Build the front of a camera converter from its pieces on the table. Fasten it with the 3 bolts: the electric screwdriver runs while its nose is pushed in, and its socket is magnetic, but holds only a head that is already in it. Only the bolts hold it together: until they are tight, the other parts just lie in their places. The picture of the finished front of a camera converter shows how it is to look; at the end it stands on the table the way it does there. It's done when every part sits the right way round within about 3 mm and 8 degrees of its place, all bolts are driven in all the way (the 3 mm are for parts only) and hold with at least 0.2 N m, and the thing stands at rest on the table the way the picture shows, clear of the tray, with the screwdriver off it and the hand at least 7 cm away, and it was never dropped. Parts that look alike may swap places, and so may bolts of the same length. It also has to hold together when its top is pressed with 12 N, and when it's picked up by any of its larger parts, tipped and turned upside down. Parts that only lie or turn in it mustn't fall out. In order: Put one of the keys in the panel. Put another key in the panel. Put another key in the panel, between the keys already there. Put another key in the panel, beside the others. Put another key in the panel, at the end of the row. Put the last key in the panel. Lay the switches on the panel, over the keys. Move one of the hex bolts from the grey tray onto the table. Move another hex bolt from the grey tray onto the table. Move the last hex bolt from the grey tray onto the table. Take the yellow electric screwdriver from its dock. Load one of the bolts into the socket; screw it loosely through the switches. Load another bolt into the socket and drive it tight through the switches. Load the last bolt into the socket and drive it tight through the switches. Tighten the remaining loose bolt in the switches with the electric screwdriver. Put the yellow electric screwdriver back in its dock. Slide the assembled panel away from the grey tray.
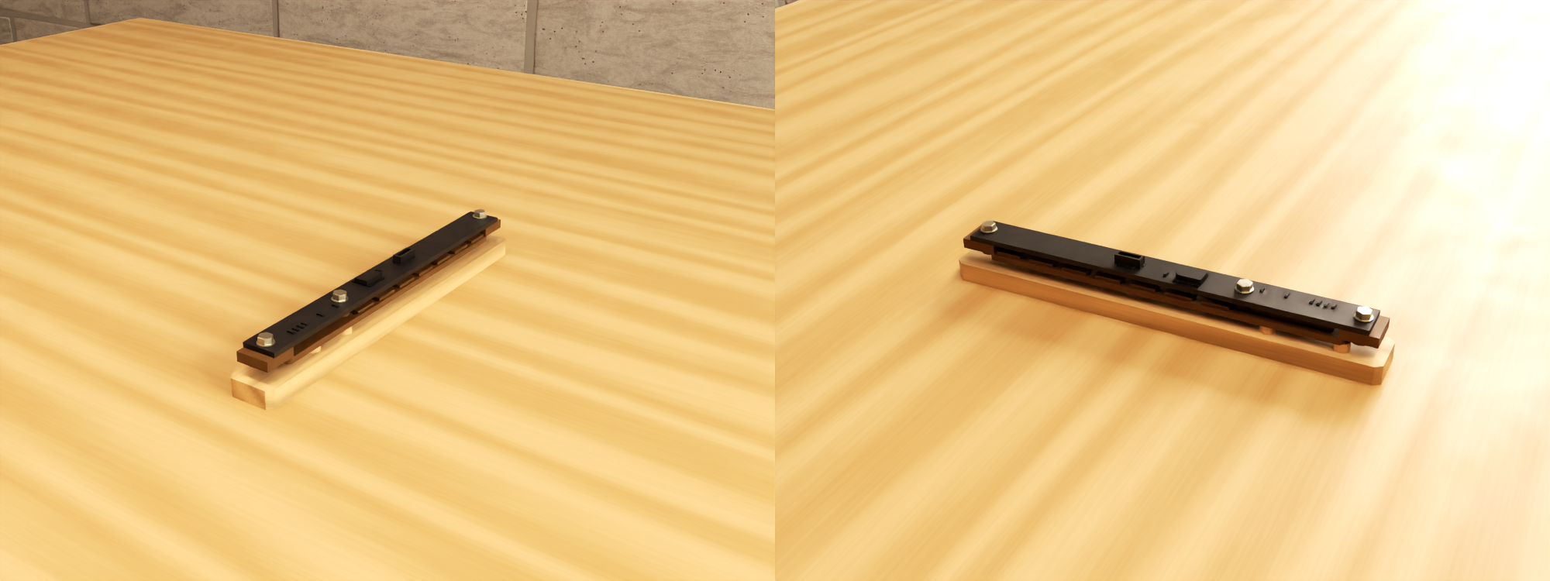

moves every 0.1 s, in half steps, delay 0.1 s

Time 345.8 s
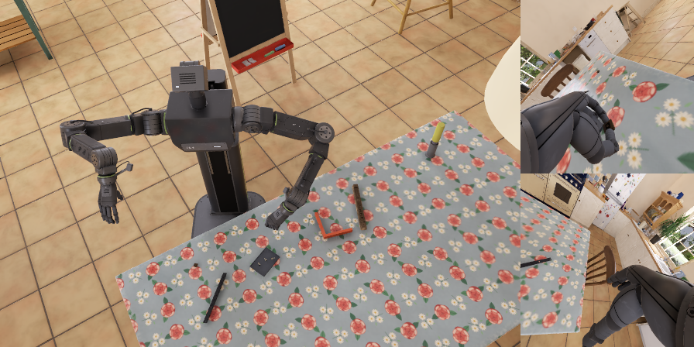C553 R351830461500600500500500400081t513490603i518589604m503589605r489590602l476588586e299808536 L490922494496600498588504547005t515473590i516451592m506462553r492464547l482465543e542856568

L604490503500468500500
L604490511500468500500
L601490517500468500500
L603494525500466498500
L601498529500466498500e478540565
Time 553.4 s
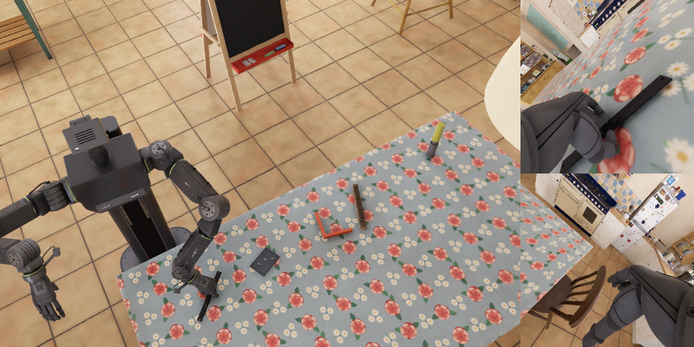C553 R320830377500600500543500410081t513490603i518589604m503589605r489590602l476588586e241807422 L420939423505600498406505533008t515476590i515448592m506463555r492465549l482466544e435846472

L502498500500542500500t499498499i501505498
L500498502500548502500
L500498502500552502500e531502537
L498498502500554500500e536514551
L500500502500554500500e536522559
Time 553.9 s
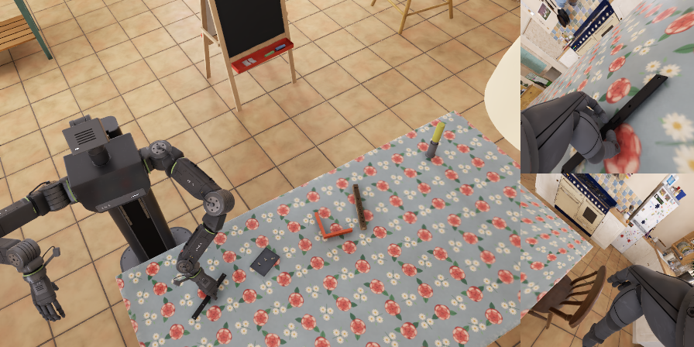C553 R320830377500600500543500410081t513490603i518589604m503589605r489590602l476588586e241807422 L420939423504600497422505562007t515476590i515448592m506463555r492465549l482466544e439844476

L502498502500554500500e534520559
L500500502500554502500e532518559
L500498502498556500500e528516557
L502498502498556500500
L502500502498556500500
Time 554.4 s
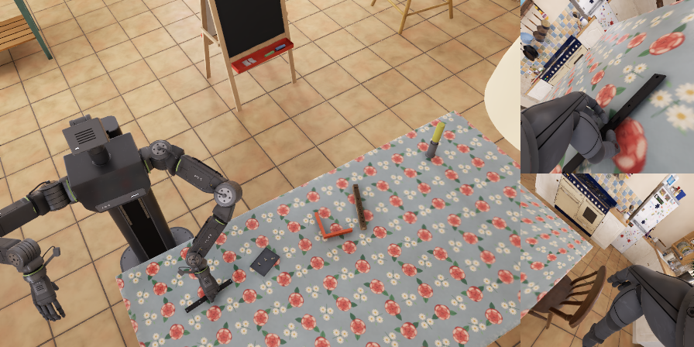C553 R320830377500600500543500410081t513490603i518589604m503589605r489590602l476588586e241807422 L420939423503600497454504589007t515475590i515448592m506463555r492465549l482466544e446848489

L502500500498554502500e512476512
L500498500500554502500
L500498502500554502500
L500498502500554500500
L500500502500554500500
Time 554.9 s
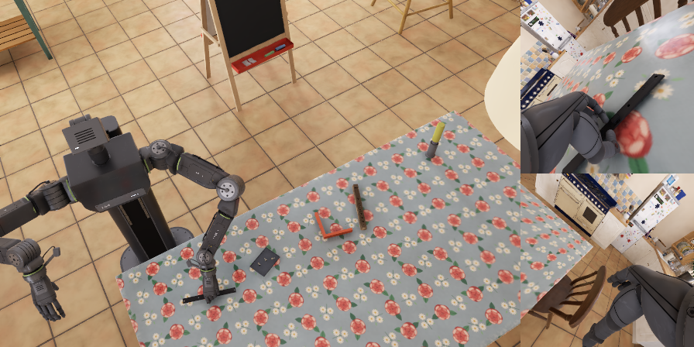C553 R320830377500600500543500410081t513490603i518589604m503589605r489590602l476588586e241807422 L420939423501600496495504600007t515475590i515448592m506463555r492465549l482466544e449844493

L500498502500554500500
L500498502500554502500
L500498502500554502500
L500498500500554500500
L500498500500554500500
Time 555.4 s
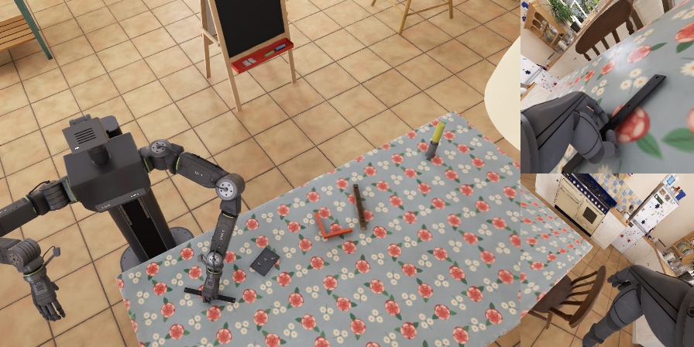C553 R320830377500600500543500410081t513490603i518589604m503589605r489590602l476588586e241807422 L420939423499600496532505595007t515475590i515449592m506463555r492465549l482466544e449840491

L498500500500554500500
L498500502500554500500
L498500504500554500500e489510480
L500498502500554500500e488520486
L500498502500554500500t500499500e488528490
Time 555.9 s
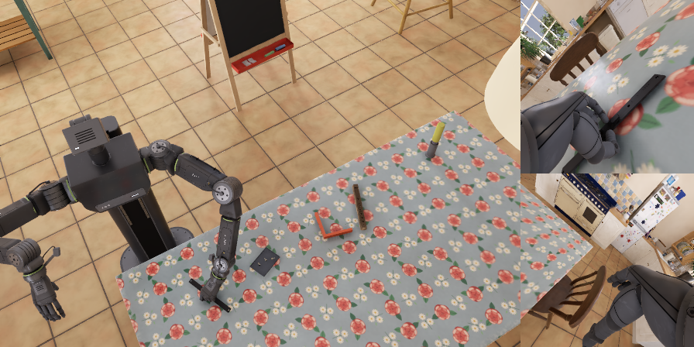C553 R320830377500600500543500410081t513490603i518589604m503589605r489590602l476588586e241807422 L420939423497600496571505570007t514475590i515449592m506463555r492465549l482466544e447839486

L500498502500554500500e486532490
L498500504500554500500e486538488
L500500502500554500500
L500500502502554500500e477532475
L500498502500552500500
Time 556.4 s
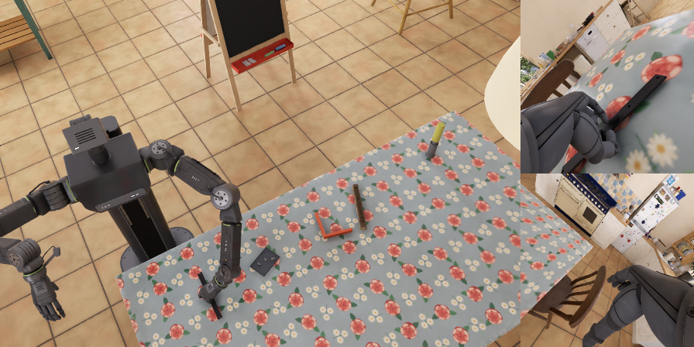C553 R320830377500600500543500410081t513490603i518589604m503589605r489590602l476588586e241807422 L419939423496600498594505535007t515475590i515449592m506463555r492465549l482466544e444846484

L498500502500548500500
L498498502500540500500
L498498500500532498500
L500500502500522498500
L500500502500514500500
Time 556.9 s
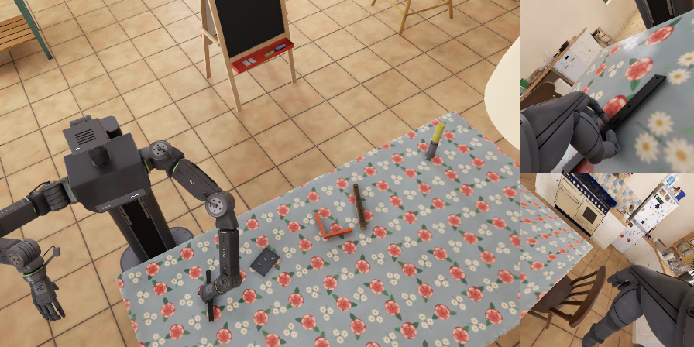C553 R320830377500600500543500410081t513490603i518589604m503589605r489590602l476588586e241807422 L419939423496600500600504503007t515475590i515449592m506463555r492465549l482466544e439850478

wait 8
Li501504498
Lt500499500i500502499
Lt500501500i500499500
hold
Lt500502500i500498500
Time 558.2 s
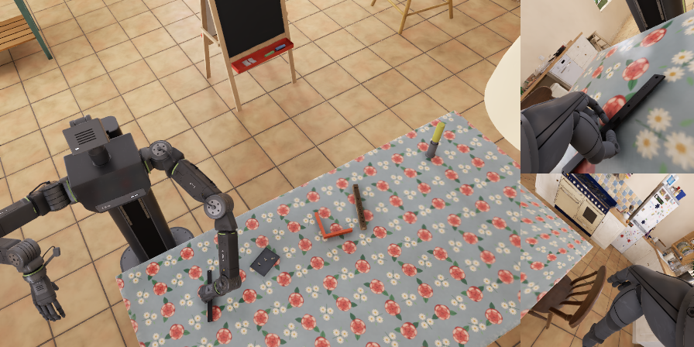C553 R320830377500600500543500410081t513490603i518589604m503589605r489590602l476588586e241807422 L419939423495600500600505499007t515476590i515449592m506463555r492465549l482466544e438851477

Lt500503500i500497500
L498498502t499505500i499494500
Lt499505500i499493500m500500504r500501502l500500501
Lt499503500m500500505r500501504
Lm500500505l500501504
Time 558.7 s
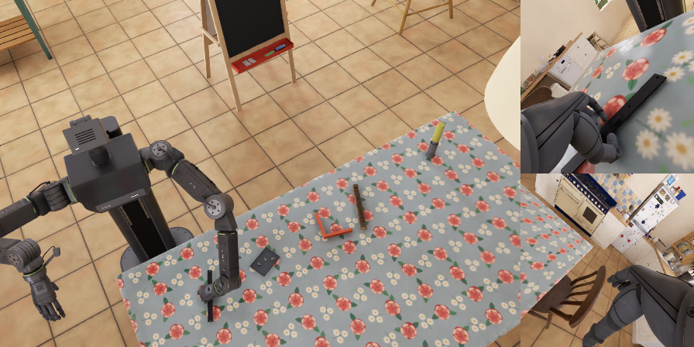C553 R320830377500600500543500410081t513490603i518589604m503589605r489590602l476588586e241807422 L419939423495600500600505499015t514481590i514443592m506463555r492465549l482466545e438851477

Lm500500504r499500503l500501504
hold
Lr500500502
Lm500500501l500500501
hold
Lr500501501
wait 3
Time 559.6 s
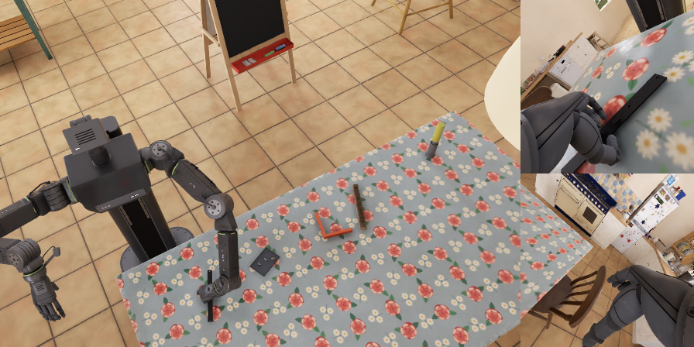C553 R320830377500600500543500410081t513490603i518589604m503589605r489590602l476588586e241807422 L419939423495600500600505499018t514482590i514440592m506463562r492467556l482467550e438851477

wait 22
L502502502500494498500
L504504502500488498500
L504504502500484498500
L502504500500484500500
hold
hold
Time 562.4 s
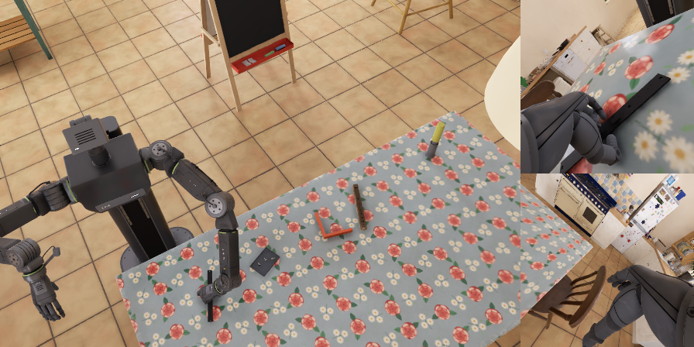C553 R320830377500600500543500410081t513490603i518589604m503589605r489590602l476588586e241807422 L420939422496600500600504506017t513481590i514440592m506463562r492467556l482467550e439850478

L500504502500498500500t501500501
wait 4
Li499499500
Lt501501502
L500502504
Lt501496501i500504500
hold
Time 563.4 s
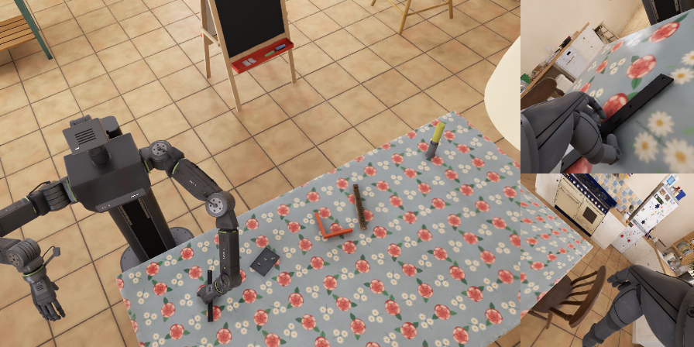C553 R320830377500600500543500410081t513490603i518589604m503589605r489590602l476588586e241807422 L420939422497600500599503509017t514481590i514439591m506463562r492467556l482467550e439850479

L500502504t501496500i501505500
Li501505500
Li501505500
Lt500498500i500505500
Li499500500
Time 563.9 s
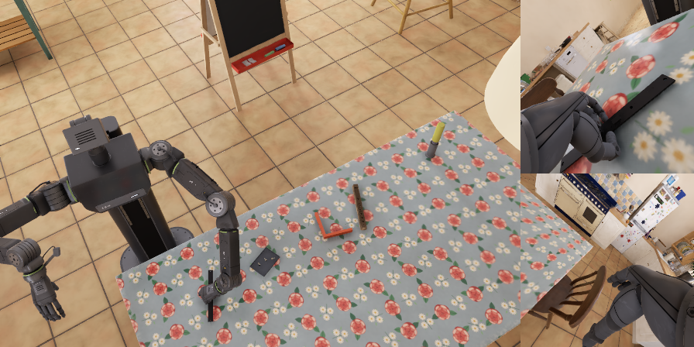C553 R320830377500600500543500410081t513490603i518589604m503589605r489590602l476588586e241807422 L420939422497600500599503510010t514477590i515447591m506463562r492467556l482467550e439850479

Li500501499r500500499
Lt500498499i500502499m500500497r500500498l500500498
Lr500500497l501500498
Lt501497500i501505499
Lt501498500m500500497r500500498l501500498
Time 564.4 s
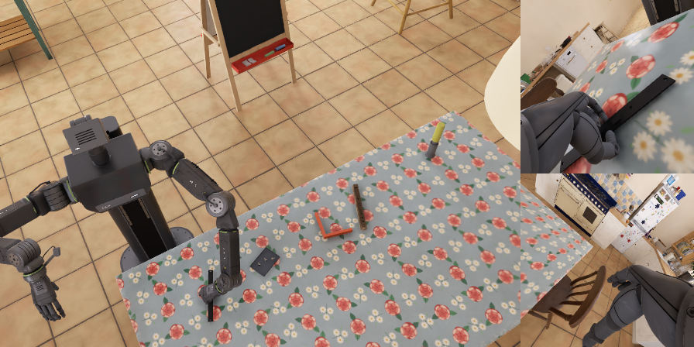C553 R320830377500600500543500410081t513490603i518589604m503589605r489590602l476588586e241807422 L420939422496600500599504510008t514476590i515447591m506463560r492467553l482467548e439850479

Lr500500498
Lt500497499m500500497r500500498l500500498
Lm500500498r500500498
Lm500500498r500499498l500499499
Ll500499499
hold
Lr500499499
hold
